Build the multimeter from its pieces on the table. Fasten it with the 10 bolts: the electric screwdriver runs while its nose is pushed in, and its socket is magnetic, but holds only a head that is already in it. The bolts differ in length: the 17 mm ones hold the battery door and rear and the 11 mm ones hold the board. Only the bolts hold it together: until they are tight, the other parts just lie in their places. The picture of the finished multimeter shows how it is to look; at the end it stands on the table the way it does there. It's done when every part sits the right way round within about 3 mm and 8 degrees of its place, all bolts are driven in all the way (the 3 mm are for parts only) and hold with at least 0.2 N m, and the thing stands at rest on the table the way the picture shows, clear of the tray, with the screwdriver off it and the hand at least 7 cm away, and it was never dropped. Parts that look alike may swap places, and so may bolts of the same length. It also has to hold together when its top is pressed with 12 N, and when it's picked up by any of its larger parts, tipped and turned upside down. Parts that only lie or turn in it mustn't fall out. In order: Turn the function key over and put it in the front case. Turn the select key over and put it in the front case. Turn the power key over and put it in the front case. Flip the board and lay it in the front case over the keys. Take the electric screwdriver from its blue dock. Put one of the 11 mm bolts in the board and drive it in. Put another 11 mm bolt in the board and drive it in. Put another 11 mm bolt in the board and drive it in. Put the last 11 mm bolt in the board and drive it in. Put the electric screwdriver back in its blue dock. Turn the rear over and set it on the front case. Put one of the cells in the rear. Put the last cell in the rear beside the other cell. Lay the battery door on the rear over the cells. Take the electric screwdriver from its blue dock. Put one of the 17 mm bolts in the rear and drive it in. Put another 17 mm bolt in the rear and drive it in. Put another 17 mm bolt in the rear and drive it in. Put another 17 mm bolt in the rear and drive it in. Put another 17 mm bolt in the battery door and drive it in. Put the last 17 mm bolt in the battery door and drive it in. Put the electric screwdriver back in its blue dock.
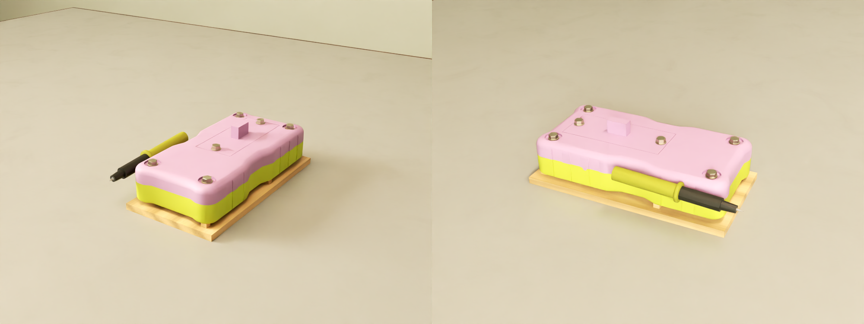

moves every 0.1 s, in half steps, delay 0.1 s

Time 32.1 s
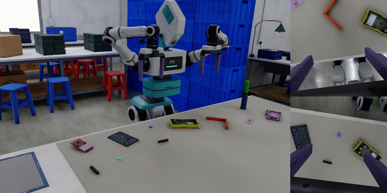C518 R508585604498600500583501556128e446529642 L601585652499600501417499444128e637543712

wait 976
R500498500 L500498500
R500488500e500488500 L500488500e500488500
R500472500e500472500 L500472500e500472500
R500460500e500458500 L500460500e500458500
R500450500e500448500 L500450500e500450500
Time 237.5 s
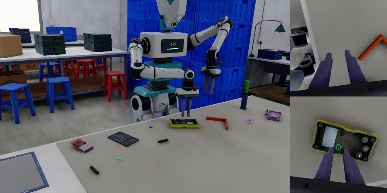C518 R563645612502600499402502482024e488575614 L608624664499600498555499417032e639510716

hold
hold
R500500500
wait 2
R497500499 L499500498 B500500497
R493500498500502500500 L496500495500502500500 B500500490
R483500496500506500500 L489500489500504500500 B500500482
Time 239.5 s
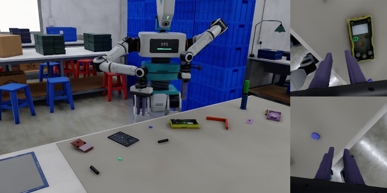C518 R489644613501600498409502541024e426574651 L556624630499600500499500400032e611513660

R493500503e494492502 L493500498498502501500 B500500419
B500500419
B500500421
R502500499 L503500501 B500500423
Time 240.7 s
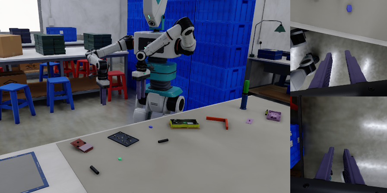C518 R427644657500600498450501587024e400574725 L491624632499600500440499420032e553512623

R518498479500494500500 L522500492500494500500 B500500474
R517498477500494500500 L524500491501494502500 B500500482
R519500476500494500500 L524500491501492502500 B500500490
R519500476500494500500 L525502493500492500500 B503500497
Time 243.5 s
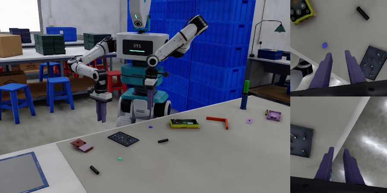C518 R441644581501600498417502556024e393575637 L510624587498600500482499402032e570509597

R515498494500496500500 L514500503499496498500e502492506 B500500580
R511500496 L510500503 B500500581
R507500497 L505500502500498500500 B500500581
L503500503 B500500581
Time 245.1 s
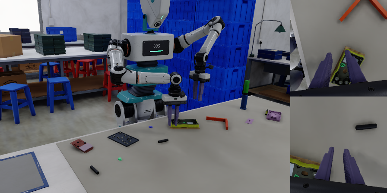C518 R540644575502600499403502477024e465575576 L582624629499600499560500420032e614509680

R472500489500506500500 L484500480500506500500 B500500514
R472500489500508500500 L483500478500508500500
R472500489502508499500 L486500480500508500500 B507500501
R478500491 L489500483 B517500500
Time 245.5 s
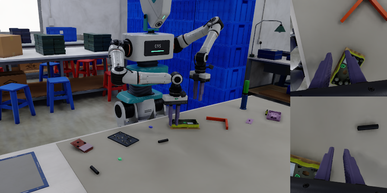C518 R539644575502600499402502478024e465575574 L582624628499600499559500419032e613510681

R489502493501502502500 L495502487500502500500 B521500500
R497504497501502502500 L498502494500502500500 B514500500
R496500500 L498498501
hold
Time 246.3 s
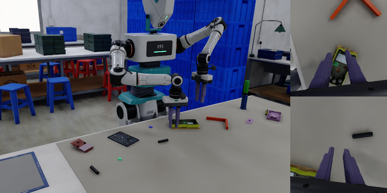C518 R539644567502600500402502481024e465575568 L584624620499600499557499418032e615511673

hold
hold
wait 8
R497500497500500500508
R481502484500498500500
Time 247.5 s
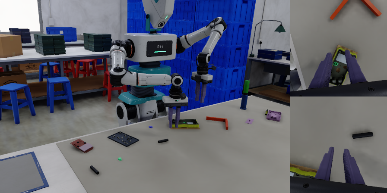C518 R539644568502600499402502481024e465575568 L584624620499600499557499418032e616511673

R465506468500494500500
R446510452500490500500
R430510438500488500500
R424510432500486500500
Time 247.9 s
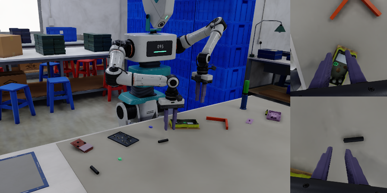C518 R532645561502600499403502477032e458574567 L584624620499600499557499418032e616511673

R423512430500486500500
R425512430500488500500
R427512431500488500500
R426512432500488500500
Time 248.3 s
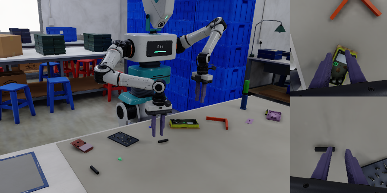C518 R515647546502600500406502467032e444571568 L584624620499600499557499418032e616511673

R426512432500488500500
R424510432498486501500
R424510432498486501500
R424510432500488500500
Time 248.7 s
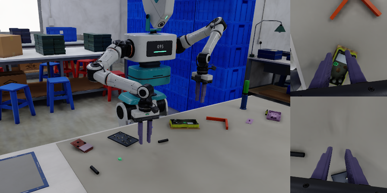C518 R499650531502600500409502458032e435569570 L584624620499600499557499418032e616511673

R426510432500488500500
R426510432498486501500
R429510435498488501500
R442508447498490501500
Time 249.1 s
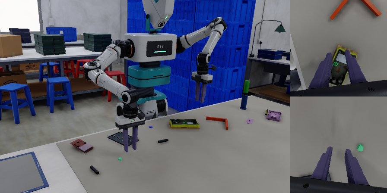C518 R482652516503600501414502449032e432568571 L584624620499600499557499418032e616511673

R461506463498492501500
R480502482
hold
hold
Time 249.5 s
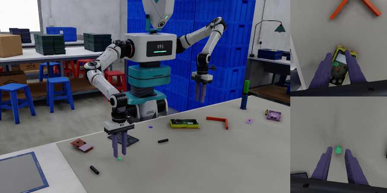C518 R473653508503600501417503444032e433569571 L584624620499600499557499418032e616511673

hold
hold
hold
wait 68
R500506500
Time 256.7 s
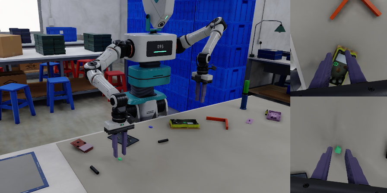C518 R473653508502600500417502444032e433569571 L584624620499600499557499418032e616511673

R501512502500498500500
R501516504
R501518502
R500516500
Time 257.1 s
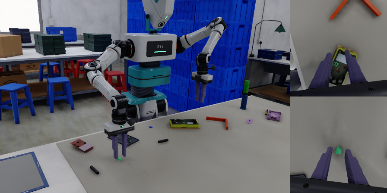C518 R473656508502600500418502443032e433569571 L584624620499600499557499418032e616511673

R500510500
R500506500
R500504500
hold
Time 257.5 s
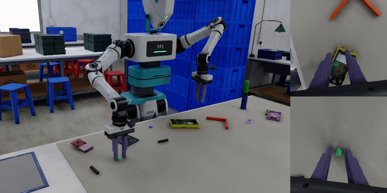C518 R473658508502600500417502444032e434570571 L584624620499600499557499418032e616511673

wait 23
R500500500500498500497
R500500500500498500509
hold
R500500500500500500497
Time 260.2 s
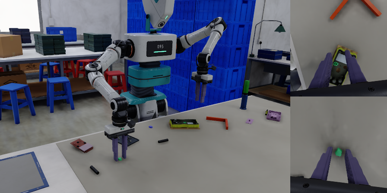C518 R473658508502600500418502443029e434571571 L584624620499600499557499418032e616511673

hold
hold
R500500500500500500497
hold
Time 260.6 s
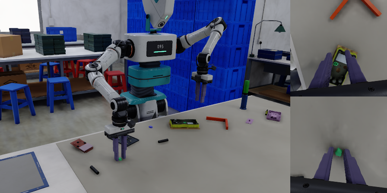C518 R473658508502600500418502443026e434571571 L584624620499600499557499418032e616511673

R500500500500500500497
hold
R500500500500500500497
hold
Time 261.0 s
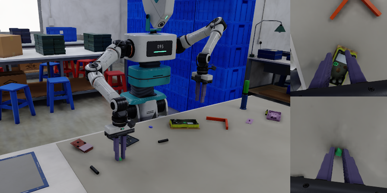C518 R473658508502600500418502443020e434571571 L584624620499600499557499418032e616511673

R500500500500500500497
hold
R500500500500500500497
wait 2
R500500500500500500496
R500500500500500500509
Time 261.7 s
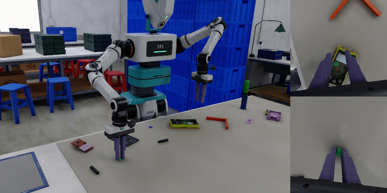C518 R473658508502600500418502443014e434571571 L584624620499600499557499418032e616511673

hold
hold
hold
hold
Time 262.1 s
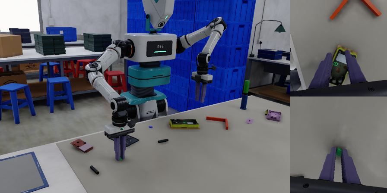C518 R473658508502600500418502443014e434571571 L584624620499600499557499418032e616511673

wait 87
R500496500 L499502498497500503500
R500486500 L495504493493500511500e528526524
R506474504497496499500 L489506487486500520500e552552543
R523468515491484493500 L484510480480500531500e566576563
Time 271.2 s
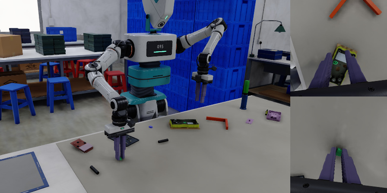C518 R473657508502600500418502443014e433570571 L583624620496600496557500418032e618513675

R543468531484470485500 L481512477473500538500e565592576
R561478550479456478500 L483512478472500538500
R575486564476448470500 L483508477472500540500
R583488567479446465500 L483506477472500540500
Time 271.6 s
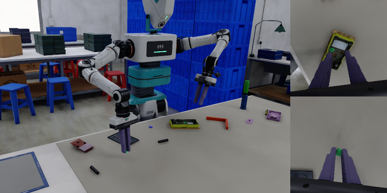C518 R482651515513599490432501426014e422567575 L579626615470593479557500418032e631531690

R585486567482444462500e458484524 L483506477472500540500
R583486567485444461500 L485506478472500540500
R582486570489444459500 L485506478472500538500
R580484573493442458500 L485504478472500538500
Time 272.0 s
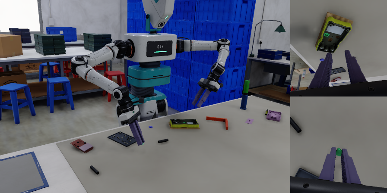C518 R500647530544589487469501405014e412564581 L576627610444574462557501418032e635548702

R580482573497444458500 L487504477472498540500
R579484575502444459500 L488502479472498540500
R578484578506444459500 L487502481472500538500
R576482578510444458500 L487502481472500538500
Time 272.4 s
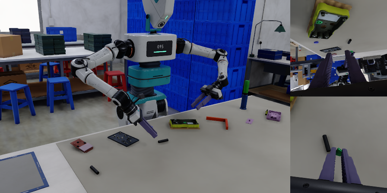C518 R518644546570571509512501401014e413569582 L573627606427545449557501418032e634567708

R573478582514446458500 L489500481472498538500
R571476582518450461500 L489500481473498538500
R569476583519458465500 L485500482478500532500
R569474581520476467500 L478500481484500521500
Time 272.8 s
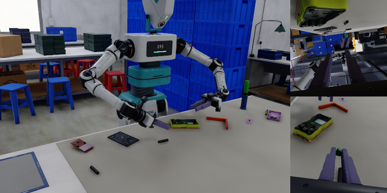C518 R535639564577544546550501414014e427584579 L571627602419511443557501418032e627585707

R569470581520492469500 L475500479492500512500
R570468579520500469500 L477500483
R570468574521504471500 L483500489e498500490
R566472569518504474500
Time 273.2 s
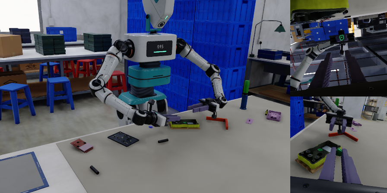C518 R550632582579517559560499420014e437595583 L567627598418498443557501418032e622592702

R556478558514504480500 L497500499
R539488535e521518511
R521496518503500497500
L500500500
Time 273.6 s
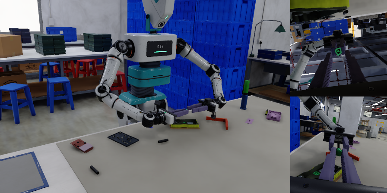C518 R562628594582499558558499418014e443603588 L566627597418498443557501418032e622592701

hold
hold
hold
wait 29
L495500498499504498500
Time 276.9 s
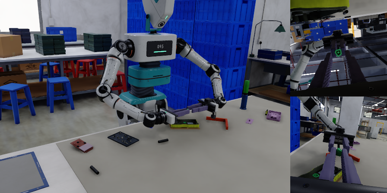C518 R563628594582498558558499418014e444603588 L566627597418498443557501418032e622592701

L489502493499506498500
L486502490499508498500
L486500492501508497500
L490500495
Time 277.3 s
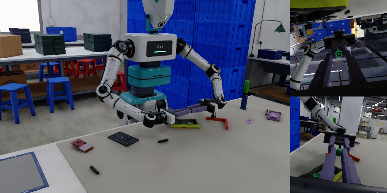C518 R563628594582498558558499418014e444604588 L564627596416499446554500416032e621592698

L495500498
hold
hold
hold
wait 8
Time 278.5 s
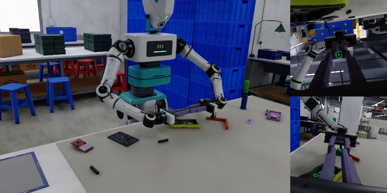C518 R563628594582498558558499418014e444603588 L562627595415500448552500415032e621592696

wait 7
L499502498500500500497
hold
hold
L498500501
L498500501500500500497
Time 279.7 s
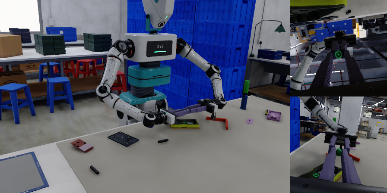C518 R563628594582499558558500418014e444603588 L563627595415499448552500415029e621592696

hold
L497500499500500500497
hold
L498500501500502500497
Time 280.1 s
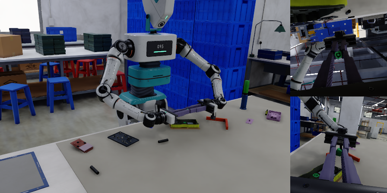C518 R563628594581498558558499419014e444603588 L563627595415499447553500415024e621592697

hold
L498500501500500500497
hold
L498500501500500500497
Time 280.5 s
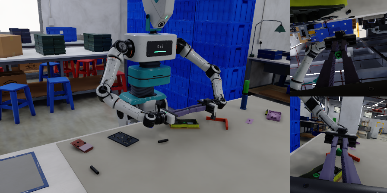C518 R563628594581498558558499419014e444603588 L562627595415499447553500415018e621592696

hold
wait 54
R503500501500500500518
hold
hold
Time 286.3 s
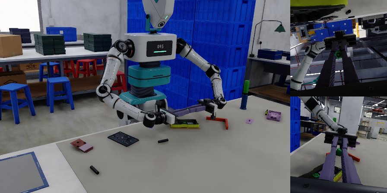C518 R563628594581499558558499419014e444603588 L563627595415499447553500415017e621592697

hold
hold
R496500495
R489500489500500500508
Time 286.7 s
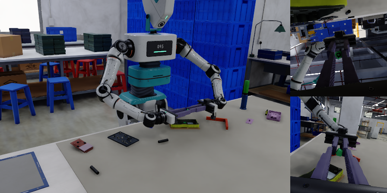C518 R563628595581498558558499419032e444603588 L563627595415499447553500415017e621592697

R477502485499500503500
R465504481496500506500 L504500500
R457512488488498515500 L508500505501504497500
R456520502482494526500 L512504510504512492500
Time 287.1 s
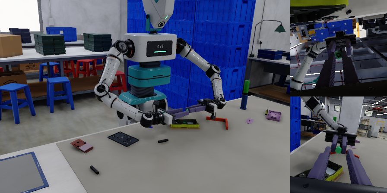C518 R558628592581501558558499419040e440602587 L562627595415499448552500415017e621592697

R457528510476492532500 L507510514507524485500
R455532512471492536500 L497516516512538474500
R453532511470492539500 L491520516511548466500
R451530512472492538500 L491522516509552462500
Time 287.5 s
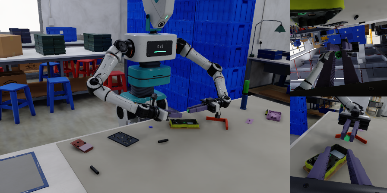C518 R549633593575530559562500422040e431591582 L563629598408512464537500407017e623587689

R451530512471492536500 L494522517507554461500
R450530510468492535500 L497522516502554461500e469452405
R450528508468492535500 L499522515498552460500
R448528509469492537500e506460481 L501520515494552462500
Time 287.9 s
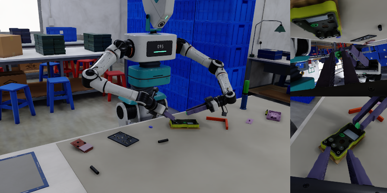C518 R539640596559562552566500425040e427579577 L561634602408540503497499400017e618577668

R450528508468492535500 L503520514491552463500
R450526508466492536500 L504520511487552464500
R450526508466492536500 L505520509483552466500
R450524504466492534500 L505520507479552467500
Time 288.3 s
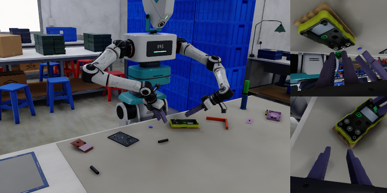C518 R528647599536586537571501429040e429572573 L562639606430564531458498409017e609569654

R448522504466492534500 L506518504477552468500
R448522504465492532500 L505518502474552471500
R456518502470494528500 L504516500471552474500
R467512502476494522500 L506516498469552480500e505458496
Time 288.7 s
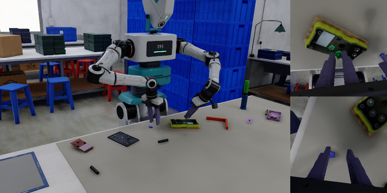C518 R516652601510599514574502433040e437573571 L563644607463584540425499434017e605561648

R479506501486496514500e528506496 L505516496466550483500
R492502501494498507500 L503514497465550485500e514468510
L500512494464552490500
L497516493463552492500
